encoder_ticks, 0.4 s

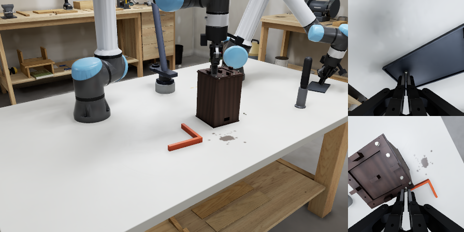R joints 26 0 107 107 90 -26, 433 -93 233, 0 0 -100, 79 -61 0, 6. L joints -46 19 119 129 104 -58, 441 701 30, -27 7 -96, -24 -97 0, 2. Camera 1212 -871 544, -72 55 -42, 61 79 0
2340,2054,3261,3267,3075,1747,6,1529,2265,3397,3521,3233,1384,2

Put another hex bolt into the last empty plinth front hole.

2341,2055,3265,3272,3075,1747,11,1529,2204,3407,3453,3200,1328,0
